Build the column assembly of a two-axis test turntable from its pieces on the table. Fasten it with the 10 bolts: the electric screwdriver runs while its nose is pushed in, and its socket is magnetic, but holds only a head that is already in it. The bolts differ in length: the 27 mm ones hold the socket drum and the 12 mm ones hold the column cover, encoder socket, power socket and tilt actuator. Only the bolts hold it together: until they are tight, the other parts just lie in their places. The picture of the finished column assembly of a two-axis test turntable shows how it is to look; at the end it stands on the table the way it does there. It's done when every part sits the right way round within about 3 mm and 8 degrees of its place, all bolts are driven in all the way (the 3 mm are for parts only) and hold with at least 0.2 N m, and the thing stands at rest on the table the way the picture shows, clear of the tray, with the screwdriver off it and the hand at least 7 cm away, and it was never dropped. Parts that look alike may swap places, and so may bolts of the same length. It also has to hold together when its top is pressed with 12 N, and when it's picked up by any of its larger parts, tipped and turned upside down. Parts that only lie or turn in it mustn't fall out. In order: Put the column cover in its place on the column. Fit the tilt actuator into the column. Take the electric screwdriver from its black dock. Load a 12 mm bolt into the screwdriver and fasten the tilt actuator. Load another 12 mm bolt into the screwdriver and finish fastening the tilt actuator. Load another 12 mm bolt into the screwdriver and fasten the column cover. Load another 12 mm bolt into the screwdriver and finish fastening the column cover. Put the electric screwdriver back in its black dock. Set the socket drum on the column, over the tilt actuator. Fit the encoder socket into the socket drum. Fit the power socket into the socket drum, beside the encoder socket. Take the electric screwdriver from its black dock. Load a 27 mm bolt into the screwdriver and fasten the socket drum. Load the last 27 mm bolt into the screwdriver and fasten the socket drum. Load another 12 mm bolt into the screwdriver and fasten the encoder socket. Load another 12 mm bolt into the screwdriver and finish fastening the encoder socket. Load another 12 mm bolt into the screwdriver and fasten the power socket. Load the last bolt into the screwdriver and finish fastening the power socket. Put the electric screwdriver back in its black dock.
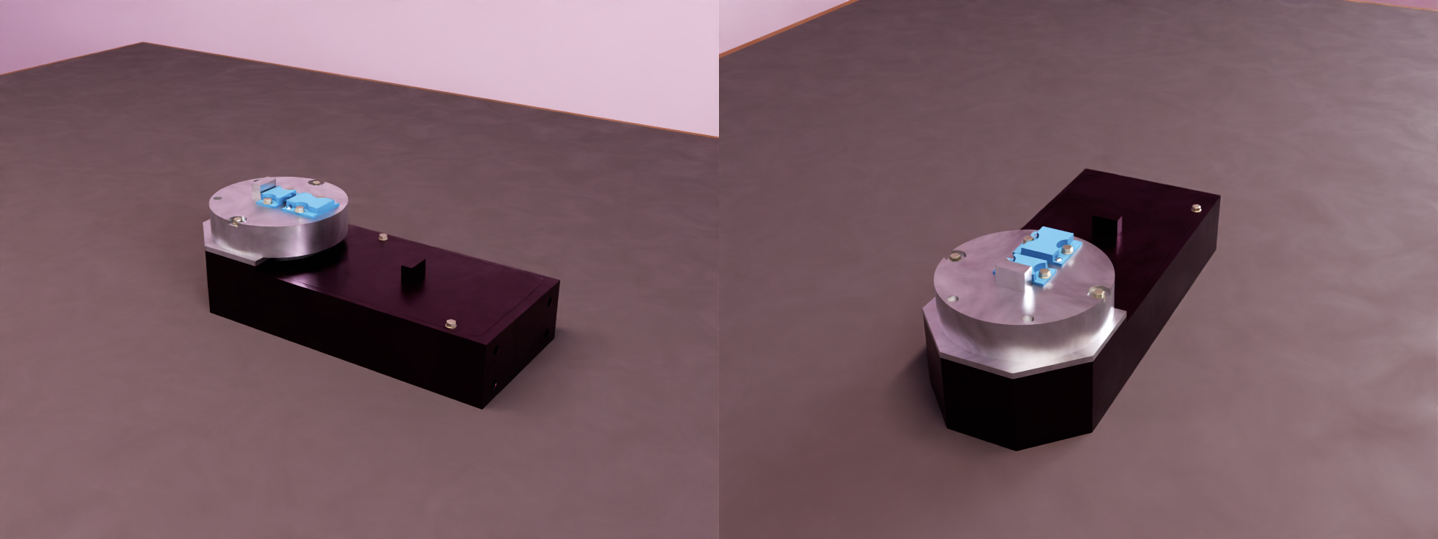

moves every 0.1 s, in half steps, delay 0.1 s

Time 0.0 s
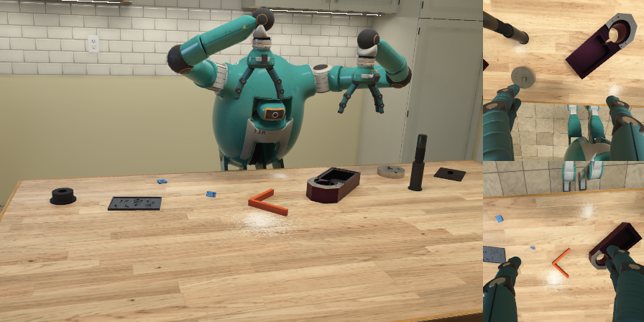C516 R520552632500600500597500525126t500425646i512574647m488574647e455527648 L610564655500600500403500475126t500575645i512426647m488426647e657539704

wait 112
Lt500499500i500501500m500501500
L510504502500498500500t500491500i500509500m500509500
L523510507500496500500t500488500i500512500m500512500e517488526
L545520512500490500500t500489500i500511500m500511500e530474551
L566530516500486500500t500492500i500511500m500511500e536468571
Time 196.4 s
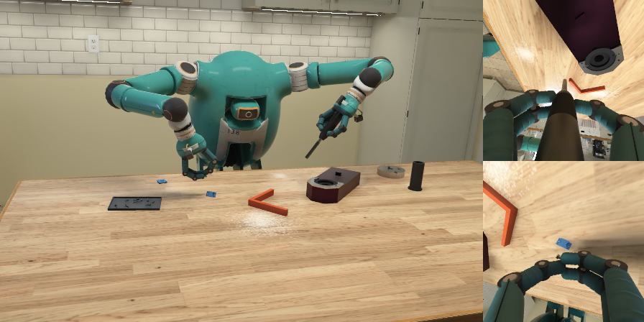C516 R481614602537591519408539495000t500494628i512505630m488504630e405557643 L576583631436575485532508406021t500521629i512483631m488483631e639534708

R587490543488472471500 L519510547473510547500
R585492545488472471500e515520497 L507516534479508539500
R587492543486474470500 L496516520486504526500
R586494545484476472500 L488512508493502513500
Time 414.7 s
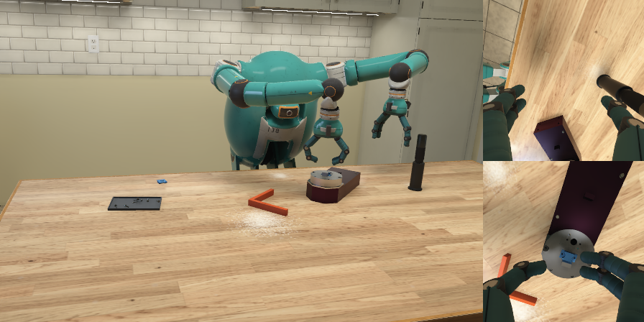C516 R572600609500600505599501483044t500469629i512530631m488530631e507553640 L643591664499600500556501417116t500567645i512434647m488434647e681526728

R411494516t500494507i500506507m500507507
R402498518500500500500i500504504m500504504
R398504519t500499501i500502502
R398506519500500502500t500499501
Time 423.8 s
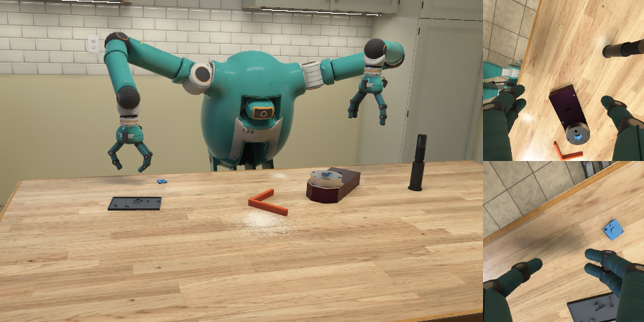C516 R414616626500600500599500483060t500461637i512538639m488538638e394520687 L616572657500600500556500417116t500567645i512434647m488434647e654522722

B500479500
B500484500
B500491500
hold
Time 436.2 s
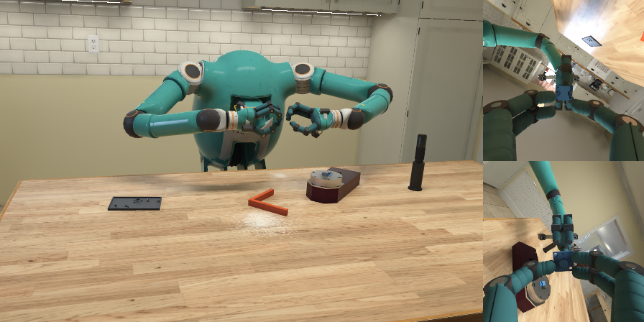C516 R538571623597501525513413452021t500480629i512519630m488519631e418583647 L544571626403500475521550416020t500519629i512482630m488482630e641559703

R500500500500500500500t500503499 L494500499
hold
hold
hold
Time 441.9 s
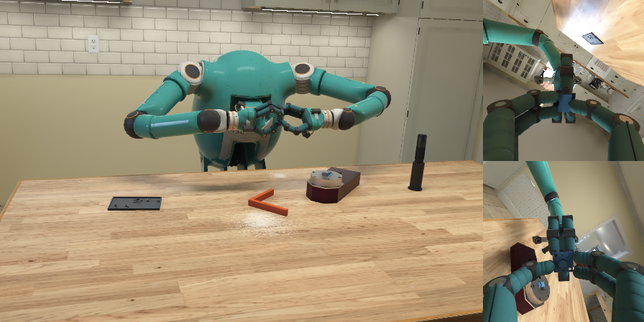C516 R538571623597500525512414451025t500478629i512521630m488521631e418584648 L537570624404499473523550416014t500516629i512485630m488485630e638561698

hold
Rt500497500 Lm500503499
hold
hold
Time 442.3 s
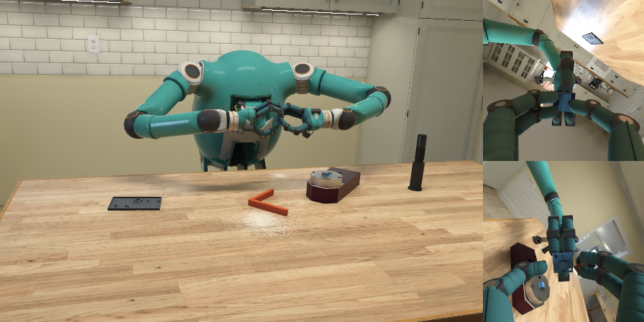C516 R538571623597500525512414451042t500470629i512529631m488529631e418584648 L537570624404499473523550416013t500516629i512485630m488486630e638561698

hold
R496500499
R486500497 L504500501
R471500494 L510500502500500498500
R453500488e479512520 L516502503503500497500
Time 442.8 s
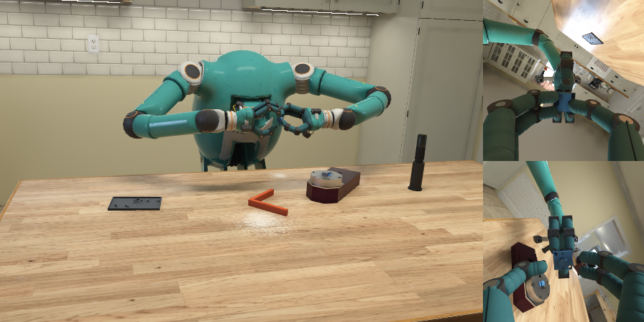C516 R536571623597500524512414451042t500470630i512529631m488529631e417584648 L538570624404499473523550416013t500516629i512485630m488486630e638561699

R440502483499500504500 L522508501505500487500
R433508479497500512500 L532514495510500473500
R424512473495500522500 L541520490516500463500
R415516467491500531500 L548526488521498451500
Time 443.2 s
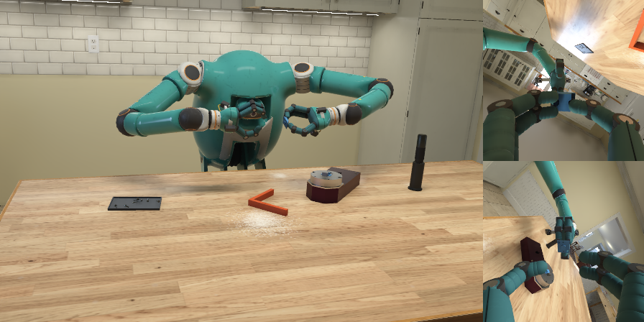C516 R522572619597506524518414452042t500470630i512529631m488529631e411583652 L544573623405514474530551419013t500516629i512485630m488486631e640554700

R412520463490498537500 L550530486525496442500
R412520461489498541500 L550532484525496440500e474394480
R414522463491500541500 L551534482525496442500
R412522461489500543500 L551534482523494440500
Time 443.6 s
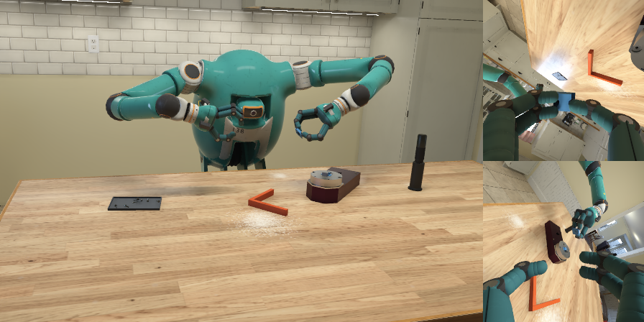C516 R502576610591535523542419459042t500470630i512529631m488529631e402570653 L555581620420556478553547429013t500516629i512485630m488486631e637532698

R414526461489500543500 L548538484523494440500
R414524461489500543500 L549534482521492439500
R414526463489500541500 L547538483521492439500t500497499
R414526463489500543500 L547538483521492439500
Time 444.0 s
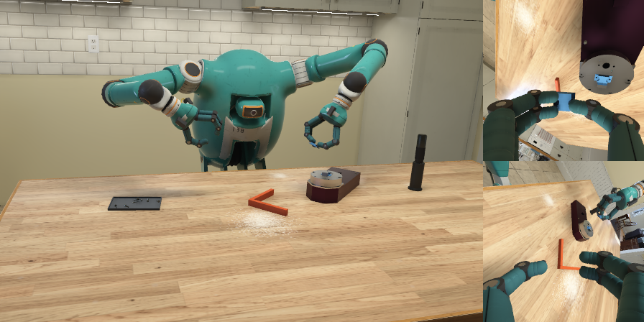C516 R483583602575563519565433465042t500470630i512529631m488529631e399559653 L567590617454588487574529440013t500516629i512485630m488486630e627518690

R414526463489500543500 L542536486518492443500e419466448
R416524464489500543500e502468492 L535536487515494448500
R416524464491500541500 L526536491512496462500
R416520462489500541500 L515534495507498477500
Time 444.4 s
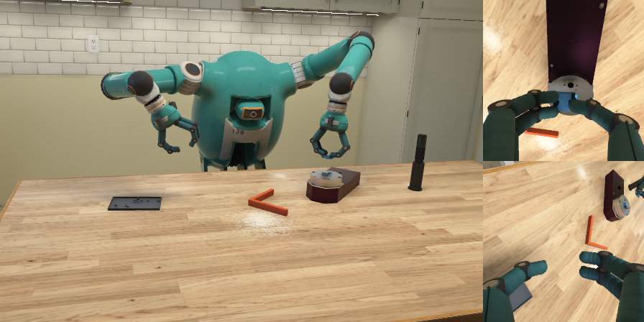C516 R463589594551585513583454470042t500470630i512529631m488529631e399552652 L577598614494600498584504446013t500516629i512486630m488486630e611511679

R418524464489500543500e508476493 L507534497502500490500
R418528464489500543500 L500534500501500496500
R418526464489500541500 L498526502
R421528467490500539500 L498520502
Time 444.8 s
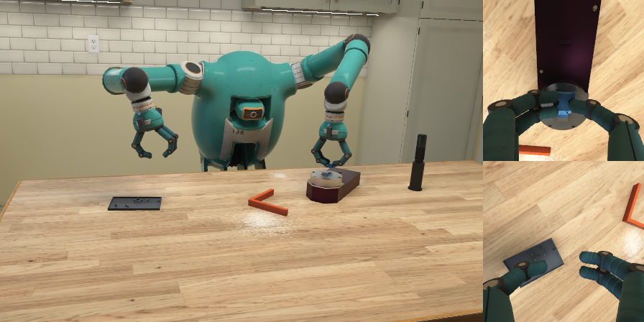C516 R443595585523597506594480472042t500470630i512529631m488529631e401547651 L579605614501600500585499447013t500516629i512486630m488486630e606513675

R435522470491500533500 L498510500
R456516478493500525500 L500504500
R474510488497500516500
R491504496499500506500
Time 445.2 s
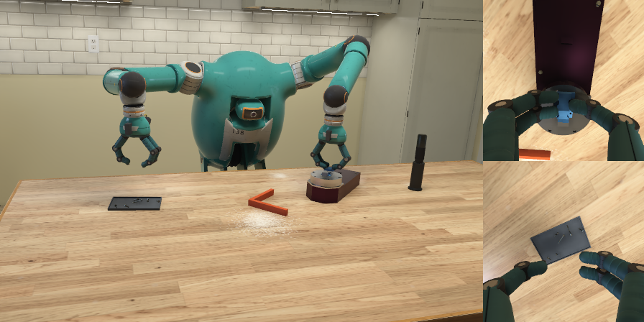C516 R430599580501600500596499473042t500470630i512529631m488529631e402547649 L579607614501600500585499447013t500516629i512486630m488486630e606515674

hold
hold
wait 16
L500500500505500507500
L500502502509500516500
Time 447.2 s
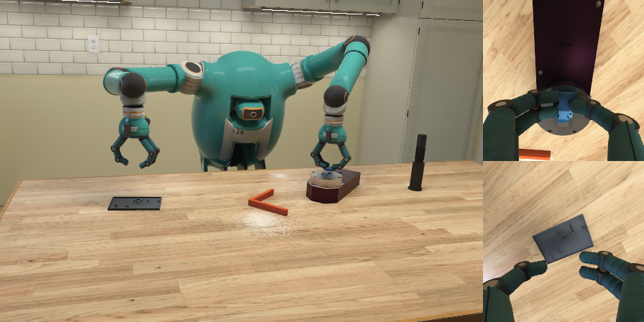C516 R429600579500600500596500473042t500470630i512529631m488529631e403547649 L579607614501600500585499447013t500516629i512486630m488486630e606515674

L502506500510500519500
L502506498510502519500
L502506498508500512500
L500506500
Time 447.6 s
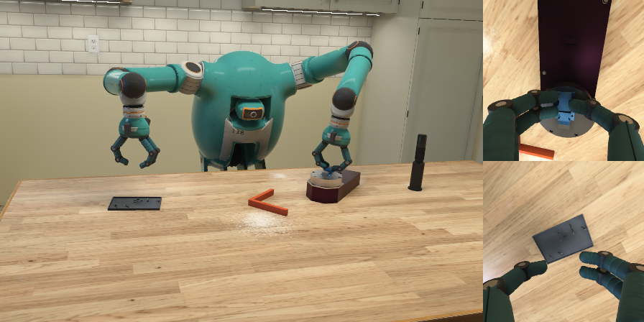C516 R429600579500600500596500473042t500470630i512529631m488529631e403547649 L579608614488599507584514447013t500516629i512486630m488486630e610520674

L500504500
hold
L502502498
hold
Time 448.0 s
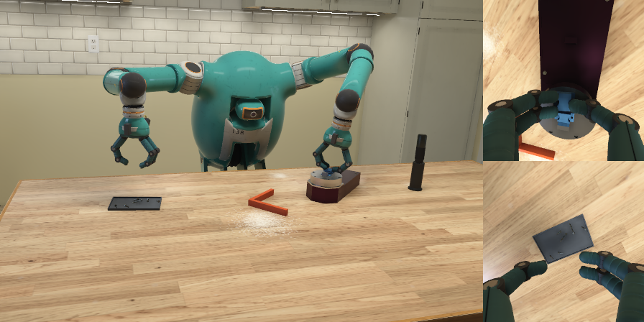C516 R429600579500600500596500473042t500470630i512529631m488529631e403547649 L579609614487599508584516448013t500516629i512486630m488486631e610521674

L502502498
L502502498498500498500
L502502498495500493500t500496498m500503498
L500502500494500491500i500503499m500503499
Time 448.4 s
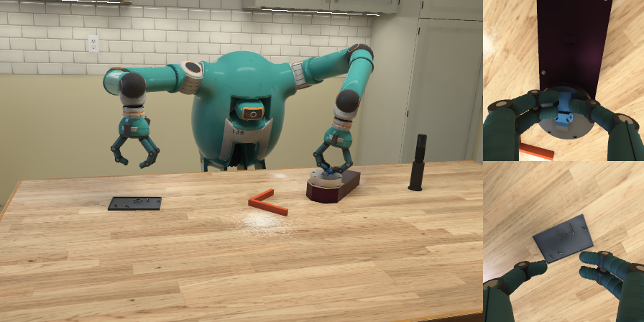C516 R429600579500600500596500473042t500470630i512529631m488529631e403547649 L579609613487599508584515448012t500515629i512486630m488486630e610522674

L500502500492500488500
L498502502491500486500
L498504502494496489500
L498502500499492496500i500504498m500504498
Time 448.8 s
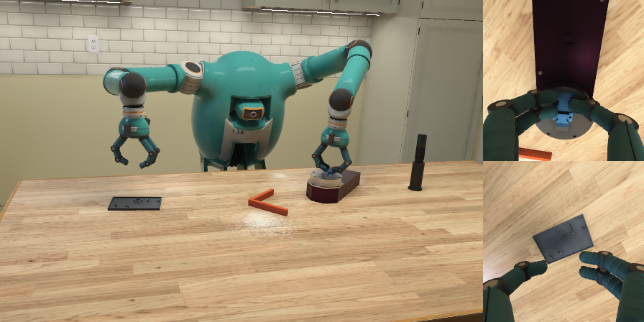C516 R429600579500600500596500473042t500470630i512529631m488529631e403547649 L579609613496600502585504447012t500515629i512485631m488486631e608518674

L500502500500500500500
L500502500500514500500
hold
L500502500500498500500
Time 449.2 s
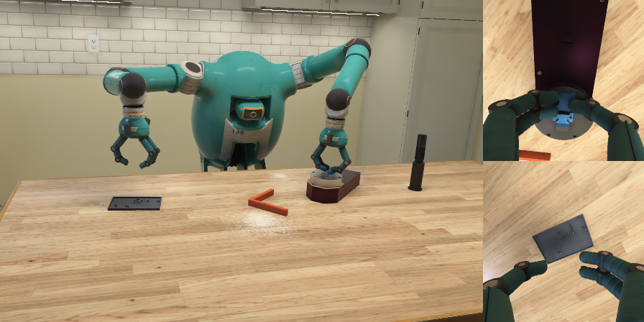C516 R429600579500600500596500473042t500470630i512529631m488529631e403547649 L579609613498600501584502445012t500515629i512486630m488486631e607517674

L502502500500494500500
hold
Lt500499500
hold
Lt500499500
L502500500m500503499
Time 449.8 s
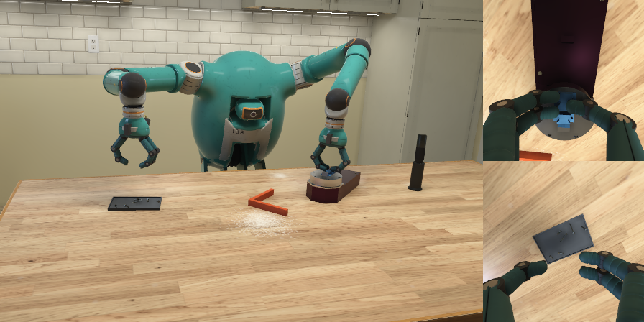C516 R429600579500600500596500473042t500470630i512529631m488529631e403547649 L579610614498600501584502446007t500512628i512487630m488487630e607517674

L500500500i500503499
Li500502499
Lt500503501i500499500m500499500
L500500498t500507502i500495501m500495501
Lt500508502i500494501m500494501
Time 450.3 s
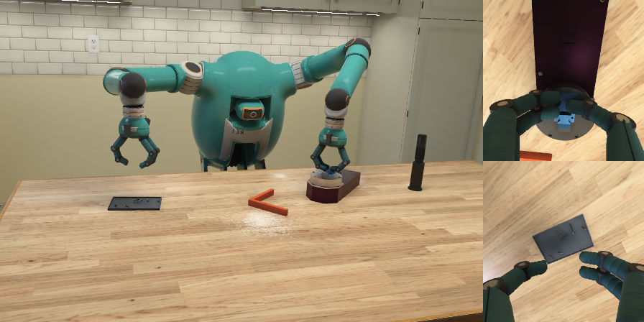C516 R429600579500600500596500473042t500470630i512529631m488529631e403547649 L579609614498600501584502446008t500512628i512487630m488488630e607517674

Lt500507502
Lt500506501
Lt500505502
hold
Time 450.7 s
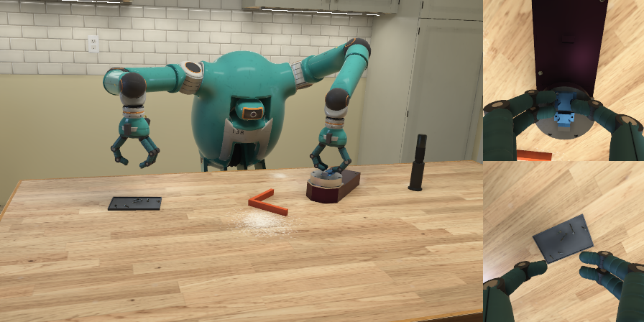C516 R429600579500600500596500473042t500470630i512529631m488529631e403547649 L579609614498600501584502446020t500520629i512482631m488482631e607517674

Lt500499500
hold
L500496500
L500494500
L500490500
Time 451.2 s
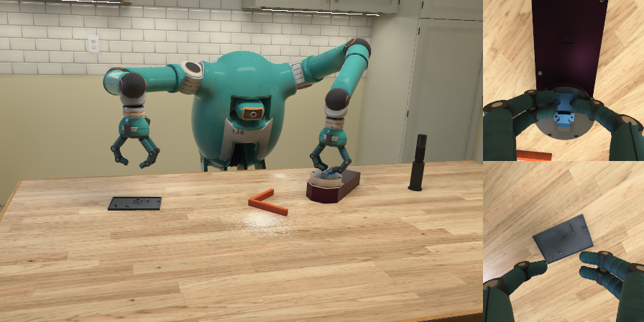C516 R429600579500600500596500473042t500470630i512529631m488529631e403547649 L579609614498600501584502446020t500520629i512482631m488482631e607517674

L500488500
L500484500t500508500i500492500m500491500e495486503
L500482500t500512500i500488500m500488500
L500486500t500510500
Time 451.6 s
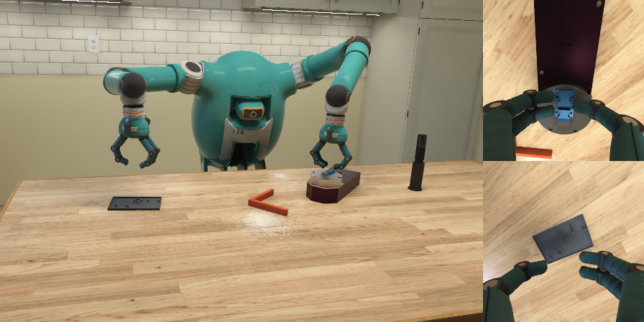C516 R429599579500600500596500473042t500470630i512529631m488529631e403547649 L579606614498600501584502446028t500523630i512478631m488478631e607515674

L500494502
hold
L500498500
hold
hold
